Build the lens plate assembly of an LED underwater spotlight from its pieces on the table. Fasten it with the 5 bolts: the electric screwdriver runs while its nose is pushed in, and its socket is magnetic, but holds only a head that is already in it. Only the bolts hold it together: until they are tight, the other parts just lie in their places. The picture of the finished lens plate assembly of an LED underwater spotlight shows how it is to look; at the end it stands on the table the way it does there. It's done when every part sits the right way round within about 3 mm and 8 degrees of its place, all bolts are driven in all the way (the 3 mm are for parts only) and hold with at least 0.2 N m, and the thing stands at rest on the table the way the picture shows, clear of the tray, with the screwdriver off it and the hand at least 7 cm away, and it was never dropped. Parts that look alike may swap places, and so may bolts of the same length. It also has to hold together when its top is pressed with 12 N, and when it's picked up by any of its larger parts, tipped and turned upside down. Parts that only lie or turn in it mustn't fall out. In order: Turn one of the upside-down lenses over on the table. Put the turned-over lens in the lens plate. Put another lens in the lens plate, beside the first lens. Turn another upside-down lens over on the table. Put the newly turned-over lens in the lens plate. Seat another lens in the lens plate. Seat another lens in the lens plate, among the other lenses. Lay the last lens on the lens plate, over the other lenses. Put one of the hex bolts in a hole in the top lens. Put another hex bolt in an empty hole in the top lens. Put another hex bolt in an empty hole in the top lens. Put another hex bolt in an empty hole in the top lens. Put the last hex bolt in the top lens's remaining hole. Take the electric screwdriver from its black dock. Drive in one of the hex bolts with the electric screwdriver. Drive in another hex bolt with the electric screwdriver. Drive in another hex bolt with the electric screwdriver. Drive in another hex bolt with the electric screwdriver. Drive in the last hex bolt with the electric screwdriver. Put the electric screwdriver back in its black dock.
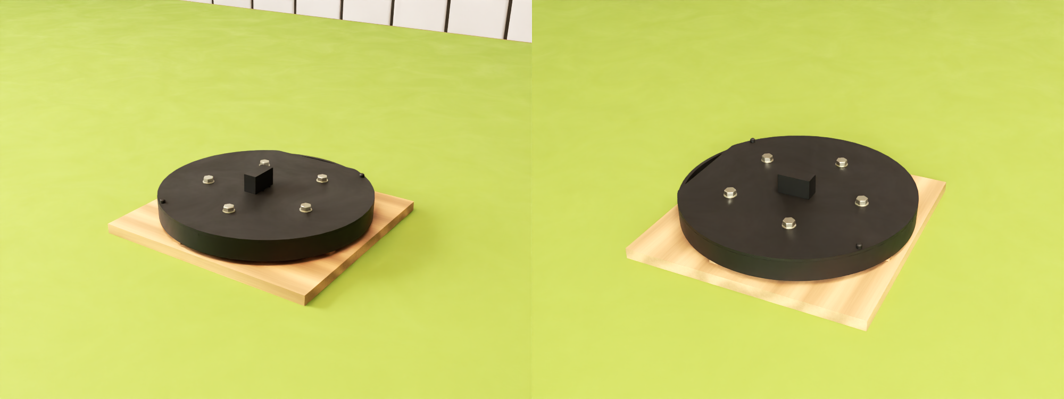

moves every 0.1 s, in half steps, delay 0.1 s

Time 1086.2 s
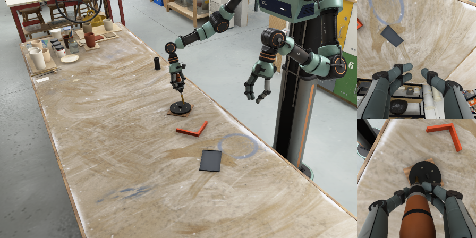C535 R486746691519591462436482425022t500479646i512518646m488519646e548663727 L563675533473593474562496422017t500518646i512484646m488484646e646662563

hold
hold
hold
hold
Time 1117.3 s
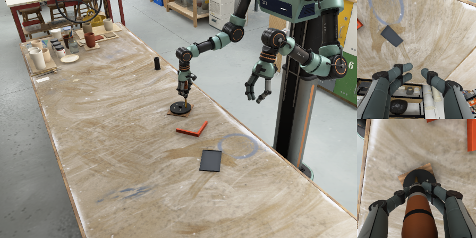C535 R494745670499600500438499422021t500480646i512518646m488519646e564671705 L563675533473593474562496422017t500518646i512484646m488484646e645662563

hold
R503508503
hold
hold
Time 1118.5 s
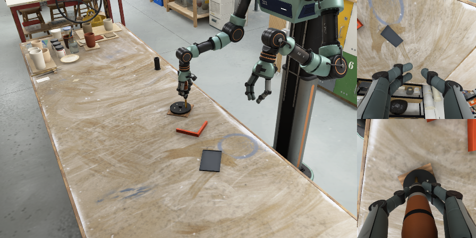C535 R494745670499600500438499422021t500480646i512518646m488519646e564671705 L563675533473593474562496422017t500518646i512484646m488484646e645662563

hold
Ri500482493
hold
hold
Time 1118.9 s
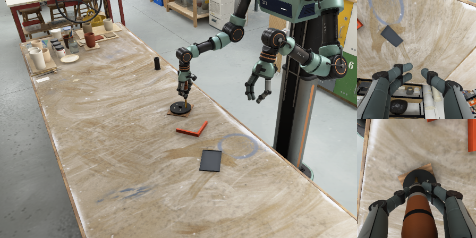C535 R494745670499600500438499422022t500480646i512518646m488519646e564671705 L563675533473593474562496422017t500518646i512484646m488484646e645662563

hold
hold
hold
hold
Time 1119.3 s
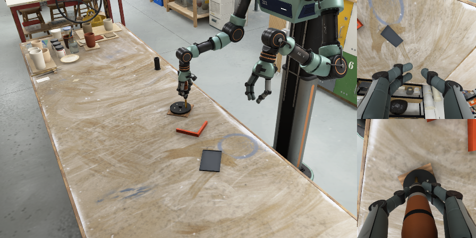C535 R494745670499600500438499422022t500480646i512518646m488519646e564671705 L563675533473593474562496422017t500518646i512484646m488484646e645662563

hold
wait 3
R503504503
R507498504497500503500
R512492508495500509500
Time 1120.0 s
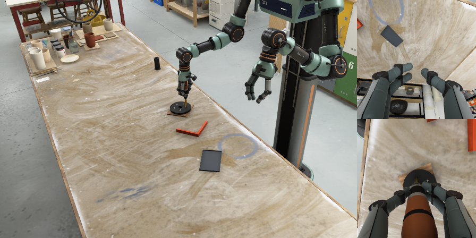C535 R494745670499600499438499422022t500480646i512518646m488519646e564671705 L563675533473593474562496422017t500518646i512484646m488484646e645662563

R519496513492500516500
R525500514488500523500
R530502516487500527500
R530504516486500529500
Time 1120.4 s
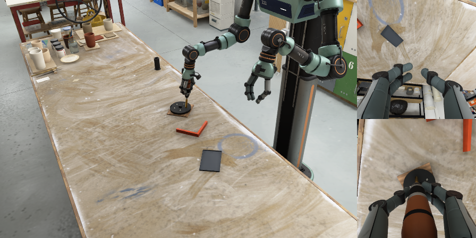C535 R497744672486599493438486422022t500480646i512518646m488519647e574674711 L563675533473593474562496422017t500518646i512484646m488484646e645662563

R530506516484500528500m500477490
R528508516485500527500
R525508514488500523500
R518504510492500518500
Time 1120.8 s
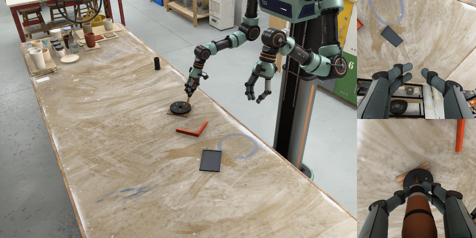C535 R503746675468593483443467425022t500480646i512518646m488519647e589676719 L563675533473593474562496422017t500518646i512484646m488484646e645662563

R511498506
R504494501
R500492500499500502500
hold
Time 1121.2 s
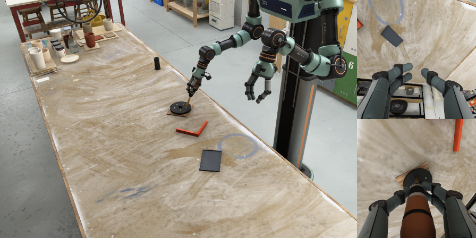C535 R504746676462591481445462426022t500480646i512518646m488519646e595676722 L563675533473593474562496422017t500518646i512484646m488484646e645662563

R501494503
hold
hold
hold
hold
